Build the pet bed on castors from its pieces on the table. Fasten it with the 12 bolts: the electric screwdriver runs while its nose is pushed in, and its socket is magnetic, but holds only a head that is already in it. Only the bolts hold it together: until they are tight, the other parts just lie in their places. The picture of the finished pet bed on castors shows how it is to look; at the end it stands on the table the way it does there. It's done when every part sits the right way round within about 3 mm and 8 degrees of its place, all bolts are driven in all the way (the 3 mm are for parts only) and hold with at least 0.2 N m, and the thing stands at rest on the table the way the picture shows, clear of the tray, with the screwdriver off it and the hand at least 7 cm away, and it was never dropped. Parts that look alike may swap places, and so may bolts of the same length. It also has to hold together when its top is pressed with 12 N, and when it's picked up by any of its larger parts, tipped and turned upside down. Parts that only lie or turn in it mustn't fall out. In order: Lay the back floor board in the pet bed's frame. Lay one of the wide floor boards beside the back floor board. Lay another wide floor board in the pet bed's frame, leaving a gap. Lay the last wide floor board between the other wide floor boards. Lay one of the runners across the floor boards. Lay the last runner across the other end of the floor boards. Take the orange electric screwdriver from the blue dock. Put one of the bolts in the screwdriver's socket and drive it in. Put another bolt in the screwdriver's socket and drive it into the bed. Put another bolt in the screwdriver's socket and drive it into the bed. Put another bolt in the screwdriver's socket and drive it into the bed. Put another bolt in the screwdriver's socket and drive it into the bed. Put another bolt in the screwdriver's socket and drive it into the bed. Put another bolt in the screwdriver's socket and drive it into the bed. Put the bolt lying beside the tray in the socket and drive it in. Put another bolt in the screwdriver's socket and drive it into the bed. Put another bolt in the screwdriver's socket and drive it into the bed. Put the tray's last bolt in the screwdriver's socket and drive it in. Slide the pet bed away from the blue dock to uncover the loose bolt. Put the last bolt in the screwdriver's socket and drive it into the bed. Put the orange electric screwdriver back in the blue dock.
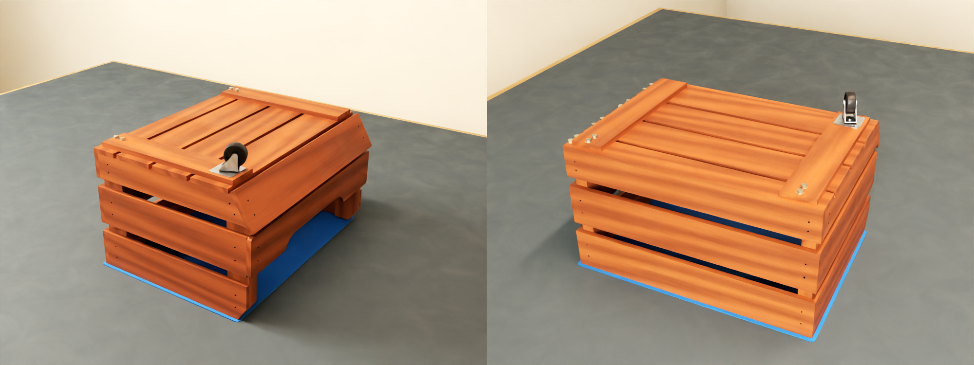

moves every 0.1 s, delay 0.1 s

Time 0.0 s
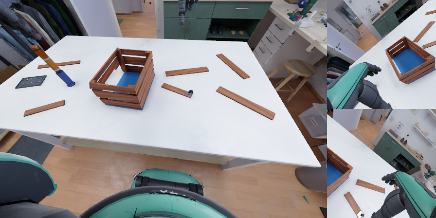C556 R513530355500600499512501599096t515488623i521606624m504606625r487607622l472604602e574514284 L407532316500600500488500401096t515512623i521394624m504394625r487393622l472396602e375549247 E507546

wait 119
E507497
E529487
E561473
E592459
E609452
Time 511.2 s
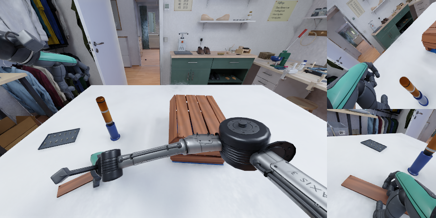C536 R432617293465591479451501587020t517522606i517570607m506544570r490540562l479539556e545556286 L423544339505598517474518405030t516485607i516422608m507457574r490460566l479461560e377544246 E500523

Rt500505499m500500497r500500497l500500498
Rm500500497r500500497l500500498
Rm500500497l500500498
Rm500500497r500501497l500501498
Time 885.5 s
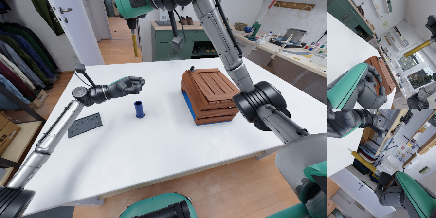C547 R477509360469513594407515467000t535564603i520537568m506536568r491532564l478531561e573552301 L487564332594494467466486407001t517465606i518441608m507456574r490460566l478461560e410583247 E486537

R549489497499498500500 L535501474487517522500
R551495497499498500500 L530508474486514525500
R552496497499498500500 L524512476486510527500
R552497497499498500500 L516517480486505529500e497469520
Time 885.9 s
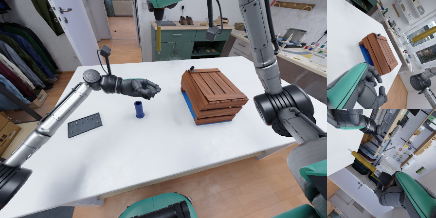C547 R497505358466513593408515464000t535564603i520537568m506536568r491532564l478531561e588553295 L500567321583514446456456422001t517465606i518441608m507456574r490460566l478461560e409572257 E486537

R552498497499498500500 L509521484487500530500
R552498496499498500500l499511487 L501525487489496531500
R552498496499498499500 L496527489490494531500
R552498497499498499500 L487529493491490530500
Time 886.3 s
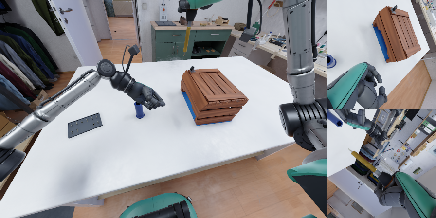C547 R519505356463512592409515461000t535564603i520537568m506536568r491532564l478531561e601554285 L502578314573537442483429432001t517465606i518441608m507456574r490460566l478461560e408561263 E486537

R552498498499498500500 L480530497494486530500
R551502497499498500500 L473531500496483529500
R549508497499498500500 L471530502497482528500
R545517497499498499500 L468528503499482526500e497486503
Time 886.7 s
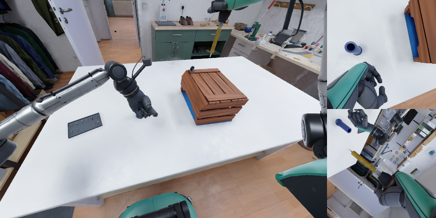C547 R540505355459512591411515458000t535564603i520537568m506536568r491532564l478531561e608557276 L493591314563561452528425441001t517465606i518441608m507456574r490460566l478461560e406555265 E486537

R543525498r498511490e503522482 L464524504501482524500
R541531498499499500500 L460519504502481521500
R540533498498498500500 L458517505504481519500
R540534498 L457516505505482518500
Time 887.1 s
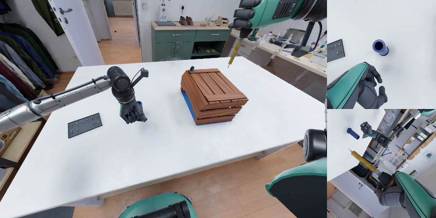C547 R557516353457511589412515455000t535564603i520537568m506536568r490532564l478531561e608568269 L477602316551580469565441453001t517465606i518441608m507456574r490460566l478461560e403552264 E486537

R540533498498499499500 L457516505505482518500
R540534498499499499500 L456514504506482517500
R540534498499498499500i500508488 L455512503507482516500
R539534498r499511490 L454509501508482514500e487496490
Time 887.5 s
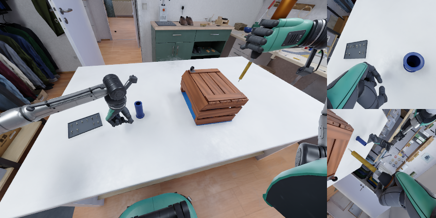C547 R574529352454511588413515453000t535564603i520537568m506536568r490532564l478531561e606575264 L458609319535593488588463469001t517465606i518441608m507456574r490460566l478461560e399551260 E486537

R538533499498499500500 L453506499508483513500
R533530498498499500500 L452503498509484512500
R525525498 L452502497509484512500
R515518499e503501494 L452503497509484511500
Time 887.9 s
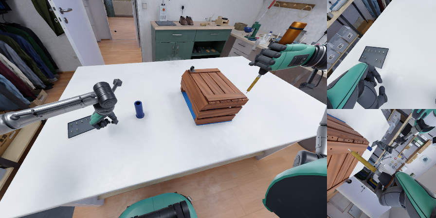C547 R588542351452511587414514451000t535564603i520537568m506536568r491532564l478531561e605578260 L437611320518598507598483489001t517465606i518441608m507456574r490460566l478461560e392550254 E486537

R507510500 L453504498509485511500e489498487
R502504499499500499500 L460506499508487510500
L470507499506490508500
L483509498503494505500
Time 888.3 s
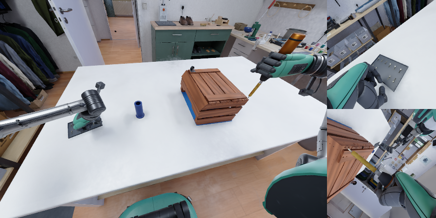C547 R591546351452511587414515451000t535564603i520537568m506536568r491532564l478531561e606578259 L419613320501598520600497508001t517465606i518441608m507456574r490460566l478461560e389550250 E486537

L493507499
R500499500i501508488 L498504500
hold
hold
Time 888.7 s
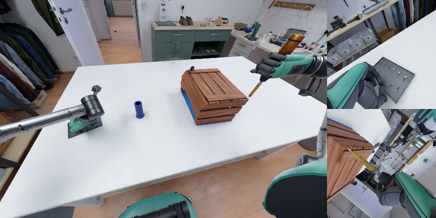C547 R591546351452511587414515451000t535564603i520537568m506536568r491532564l478531561e606578259 L416616320497598522599500512001t517465606i518441608m507456574r490460566l478461560e389551249 E486537

hold
hold
hold
Rl499510486
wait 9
Rl500511486
Rm499511492
hold
hold
hold
hold
Rm500510491
R500500500
R500501501
R499502501
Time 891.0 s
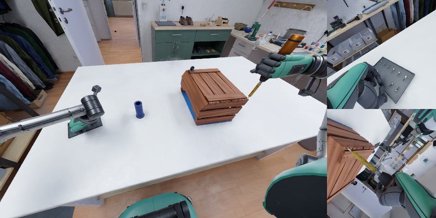C547 R591547352452511587414515451000t535564603i520537568m505536568r491532563l478531561e606578259 L416616320497598522599500512001t517465606i518441608m507456574r490460566l478461560e389551249 E486537

R499502501
R499502500
R500502499
R500501499
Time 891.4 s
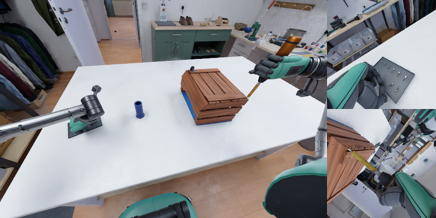C547 R591548352452511587414515451000t535564603i520537568m505536568r491532563l478531561e605579259 L416616320497598522599500512001t517465606i518441608m507456574r490460566l478461560e389551249 E486537

R500501499
R500501500
Rl499510487
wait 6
R501501499
R502500499
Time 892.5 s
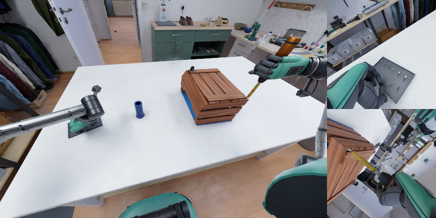C547 R591548352452512587414515451000t535564603i520537568m505536568r491532563l478531561e606579259 L416616320497598522599500512001t517465606i518441608m507456574r490460566l478461560e389551250 E486537

R502500500r499511491
R501500501
R500500502
R499500502l499511486
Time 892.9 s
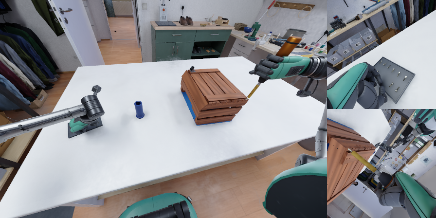C547 R591548352452512587414514451000t535564603i520537568m505536568r491532564l478531561e606578260 L416616320497598522599500512001t517465606i518441608m507456574r490460566l478461560e389551250 E486537

hold
R498500501r499511490
R498500500
R498500499
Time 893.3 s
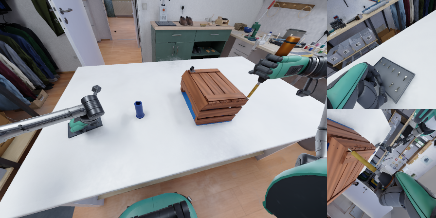C547 R591548353452513587414515451000t535564603i520537568m505536568r491532564l478531561e606578260 L416616320497598522599500512001t517465606i518441608m507456574r490460566l478461560e389551250 E486537

R499500498
R500500498 L500500500
R501500498
hold
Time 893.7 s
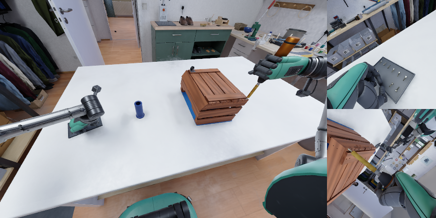C547 R591548352452512587414515451000t535564603i520537568m505536568r491532564l478531561e605579259 L416616320497598522599500512001t517465606i518441608m507456574r490460566l478461560e389551249 E486537

R501498499l500511486
R502498500
hold
R500499501
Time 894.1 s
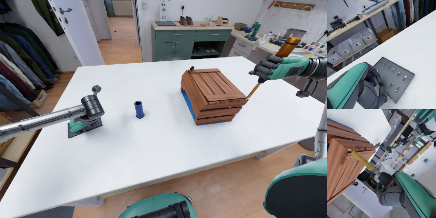C547 R591548352452512587414515451000t535564603i520537568m505536568r491532564l478531561e605579259 L416616320497598522599500512001t517465606i518441608m507456574r490460566l478461560e389551249 E486537

hold
R499499501
hold
R498499500
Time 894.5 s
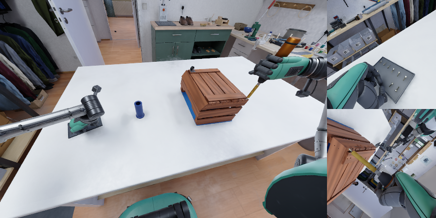C547 R591548353452512587414515451000t535564603i520537568m505536568r491532564l478531561e605579260 L416616320497598522599500512001t517465606i518441608m507456574r490460566l478461560e389551249 E486537

R499499499
hold
R500499499l499510486
hold
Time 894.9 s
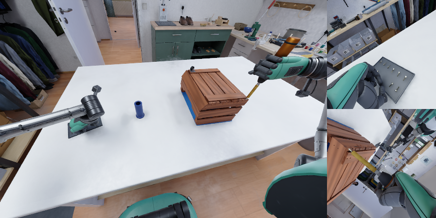C547 R591548352452512587414515451000t535564603i520537568m505536568r491532564l478531561e605579259 L416616320497598522599500512001t517465606i518441608m507456574r490460566l478461560e389551249 E486537

hold
hold
hold
hold
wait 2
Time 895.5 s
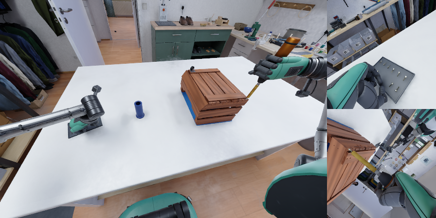C547 R591548352452512587414515451000t535564603i520537568m505536568r491532564l478531561e605579259 L416616320497598522599500512001t517465606i518441608m507456574r490460566l478461560e389551249 E486537

hold
hold
hold
hold
Rr498511490
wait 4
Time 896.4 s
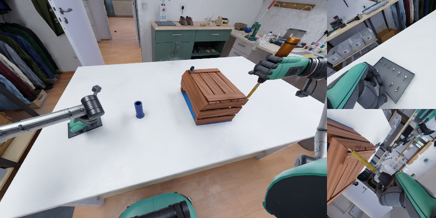C547 R591548352452512587414515451000t535564603i520537568m505536568r491532564l478531561e605579259 L416616320497598522599500512001t517465606i518441608m507456574r490460566l478461560e389551249 E486537

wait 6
Rr499511490
hold
hold
hold
hold
hold
L500500501
R500500499 L500503503
R500501498 L500505506
R500502498 L499507508
R500502499m500511492 L499508509
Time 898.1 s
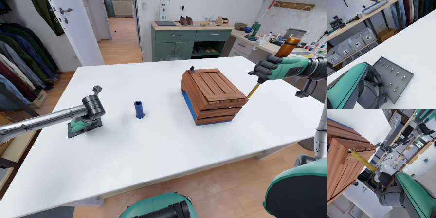C547 R591549352452511587414515451000t535564603i520537568m505536568r491532564l478531561e605579259 L416617322497598522599500512001t517465606i518441608m507456574r490460566l478461560e390552251 E486537

R500502500 L500508508501501500500
R500501501 L500506506
R499501500 L500505503
R499502500 L500504500
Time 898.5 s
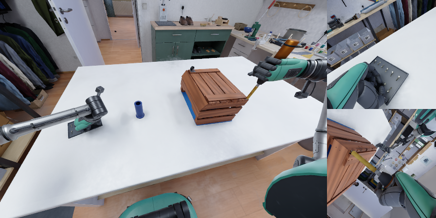C547 R591550352452512587414515451000t535564603i520537568m506536568r491532564l478531561e605579259 L416621325497597523599500511001t517465606i518441608m507456574r490460566l478461560e392553252 E486537

R499502501i501509489 L500504499
R500503501 L500503499
R500503501
Rr499511489 Lt500501500
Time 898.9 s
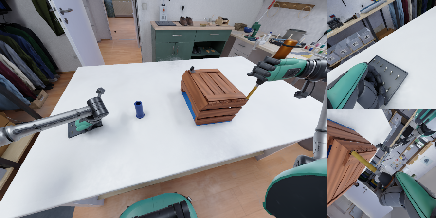C547 R591550352452512587414515451000t535564603i520538568m506536568r491532564l478531561e605579259 L416622325497597523599500511001t517464606i518441608m507456574r490460566l478461560e392554252 E486537

R499503501m500510491
hold
R500504500l500511487
L500500501
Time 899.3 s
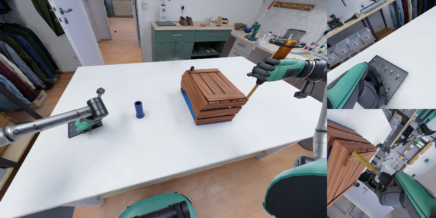C547 R591551352452513587414515451000t535564603i520538568m506536568r491532563l478531561e605579259 L416622325497597523599500511002t517465606i518441608m507456574r490460566l478461560e392554252 E486537

Rr499511490
R500504501 Lt500500501
hold
hold
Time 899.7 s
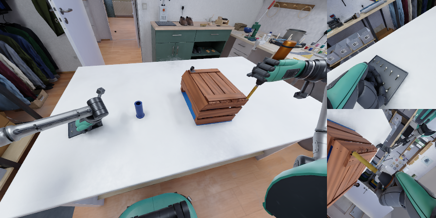C547 R591551353452513587414515451000t535564603i520538568m506536568r491532563l478531561e605579259 L416622325497597523599500511001t517465606i518441608m507456574r490460566l478461560e392554252 E486537

R500504501i501508488
hold
hold
R500504501l499510486
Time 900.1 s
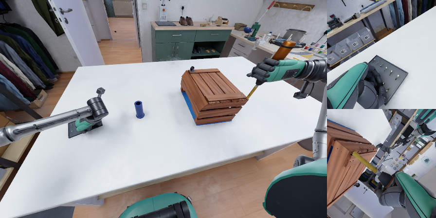C547 R591551353452513587414515451000t535564603i520538568m506536568r491532563l478531561e605579259 L416622325498597523599500511001t517465606i518441608m507456574r490460566l478461560e392554252 E486537

R500505501m499510491 Lt501501501
hold
hold
R500505501
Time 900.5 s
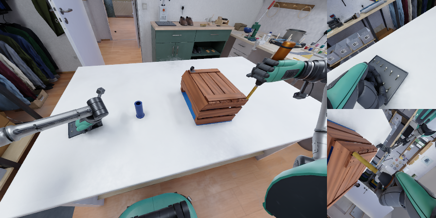C547 R591551353452513587414515451000t535564603i520537568m505536568r491532563l478531561e605580259 L416622325498597523599500511001t518465607i518441608m507456574r490460566l478461560e392554252 E486537

hold
Lt500501500
R500505501
Ri500508488
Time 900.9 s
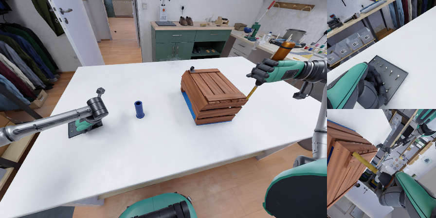C547 R591552353452513587414515451000t535564603i520537568m505536568r491532563l478531561e605580259 L416622325498597523599500511002t518465606i518441608m507456574r490460566l478461560e392554252 E486537

R500505501
R500505501r498511490 Lt499501501
R500506501
hold
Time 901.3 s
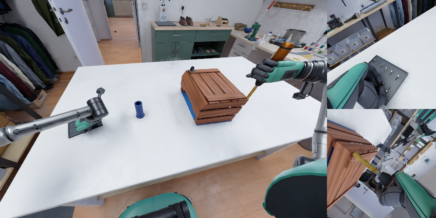C547 R591552353452513587414515451000t535564603i520537568m505536568r490532563l478531561e605580259 L416622325498597523599500511002t518465606i518441608m507456574r490460566l478461560e392554253 E486537

Rm500511492
hold
Ri501508488
hold
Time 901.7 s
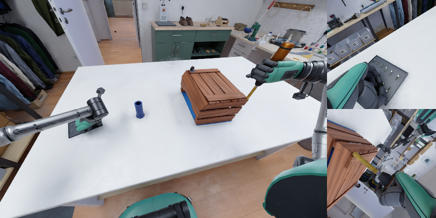C547 R591552353452513587414515451000t535564603i520537568m505536568r490532563l478531561e605580259 L416622325498597523599500511002t518465606i518441608m507456574r490460566l478461560e392554253 E486537

hold
hold
Rr499511490
Rm500510491
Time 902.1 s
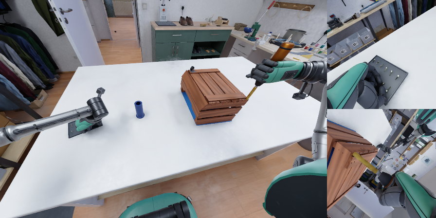C547 R591552353452513587414515451000t535564603i520537568m505536568r490532563l478531561e605580259 L416622325498597523599500511002t518465606i518441608m507456574r490460566l478461560e392554252 E486537

hold
hold
hold
Lt499500500
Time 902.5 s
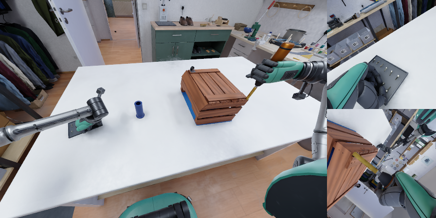C547 R591552353452513587414515451000t535564603i520538568m505536568r491532564l478531561e605580259 L416622325498597523599500511002t517465606i518441608m507456574r490460566l478461560e392554252 E486537

hold
Rr499511491
hold
hold
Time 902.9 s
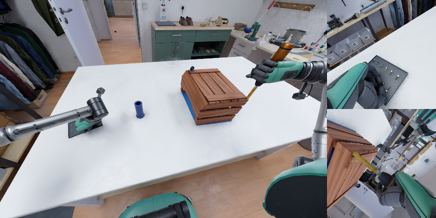C547 R591552353452513587414515451000t535564603i520537568m505536568r491532564l478531561e605580259 L416622325498597523599500511002t517465606i518441608m507456574r490460566l478461560e392554252 E486537

Lt500501500
R500505501
Rr499511490
Lt501500500
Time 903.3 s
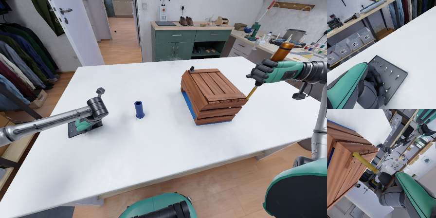C547 R591552353452513587414515451000t535564603i520537568m505536568r491532564l478531561e605580259 L416622325498597523599500511002t518465606i518441608m507456574r490460566l478461560e392554253 E486537

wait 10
Rl500511486
hold
hold
L500501500
Le500497501
hold
hold
Lt499500501
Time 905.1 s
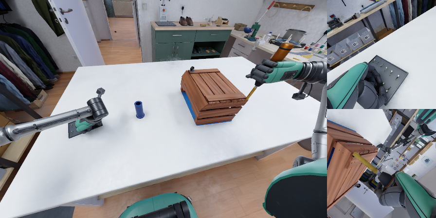C547 R591552353452513587414515451000t535564603i520537568m506536568r491532564l478531561e605580259 L416622325498597523599500511001t518465606i518441608m507456574r490460566l478461560e392553253 E486537

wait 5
Rl499510486 Li500500501
Lt499498501i500503501
Lt500496500i501505500
L501500501i501505500
Li501505500
Rm500511492 L500500501i500504500
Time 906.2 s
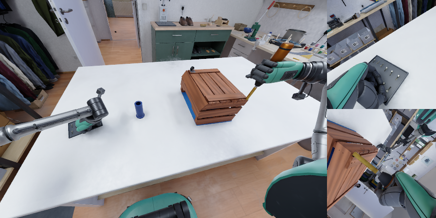C547 R591552353452513587414515451000t535564603i520537568m506536568r491532564l478531561e605580259 L416622325498597523599500511000t518461606i519446608m507456574r490460566l478461560e392553253 E486537

Lt500497500
Lt500499500i500501500
Lt500499499i500502498r500500499l500500499
Lt500497498i501504497m500500497r500500497l501500497
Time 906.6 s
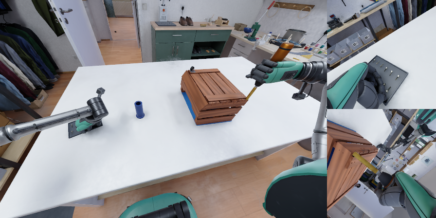C547 R591552353452513587414515451000t535564603i520538568m506536568r491532564l478531561e605580259 L416622325498597523599500511000t518461607i519448609m507456574r490460566l478461560e392553253 E486537

hold
Lm500500497r500500497l501499497
Li501504498m500500497r500500497l501500497
Lm500500497r500500497
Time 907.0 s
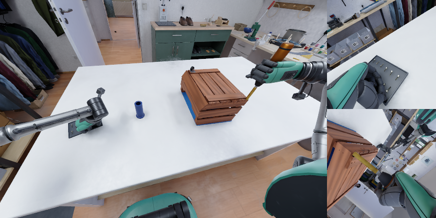C547 R591552353452513587414515451000t535564603i520537568m506536568r491532564l478531561e605580259 L416622325498597523599500511000t518461606i519448608m507456571r490460563l479461556e392553253 E486537

Lm500500497r500500497l500500498
Lm500500497r500500497l500499498
Lm500500497r500499498e506542484
Rr499511489 Lm500500497r500499498
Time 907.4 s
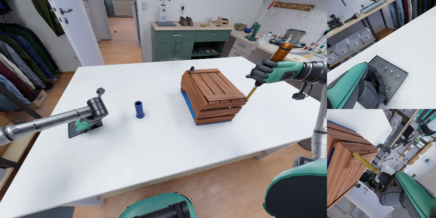C547 R591552353452513587414515451000t535564603i520538568m506536568r491532564l478531561e605580259 L416622325497597523599500510000t517461606i520448608m507456567r490460559l479460554e393558251 E486537

Ll500499499
Ri501508488 Lr499499499
Rm499510491
Lr500499499
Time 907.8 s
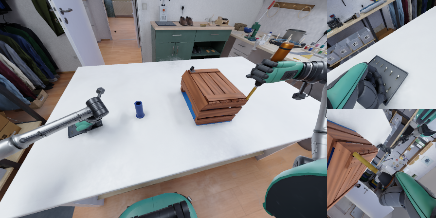C547 R591552353452513587414515451000t535564603i520537568m506536568r491532563l478531561e605580259 L415622325498597523599500511000t517461606i520448608m507456564r490459558l479459552e393564249 E486537

Lt501497498
hold
Rm500510491
hold
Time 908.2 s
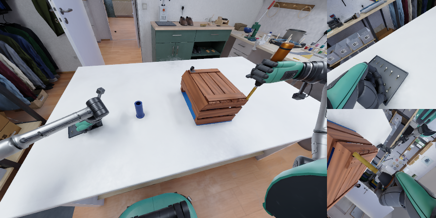C547 R591552353452513587414515451000t535564603i520537568m505536568r491532563l478531561e605580259 L416622325497597523599500511000t517461606i520448608m507456564r490458557l479459552e393564249 E486537

Rr499511490
hold
hold
hold
Rr498511490
Rl500511486
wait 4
Rm500511492
hold
hold
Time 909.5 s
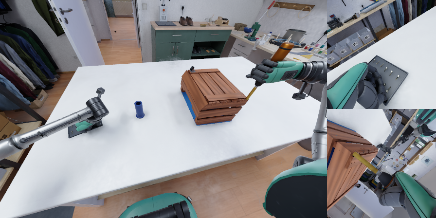C547 R591552353452513587414515451000t535564603i520537568m506536568r490532563l478531561e605580259 L416622325498597523599500511000t518461606i520448608m507456564r490458557l479459552e393564249 E486537

Rr499511491
hold
hold
hold
